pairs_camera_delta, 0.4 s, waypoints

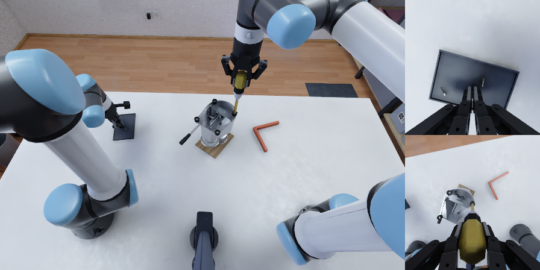R 122 -175 678, 1 55 84, 98 17 -12, 34. L -389 -51 1003, 14 48 87, 37 79 -49, 2. Camera 850, 0 -53 -85

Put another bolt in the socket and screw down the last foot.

R: position x=+0 y=+2 z=+1 rotation rx=+0.1 ry=+0.0 rz=+0.0 grip=-9 | L: position x=+0 y=+0 z=+0 grip=-2
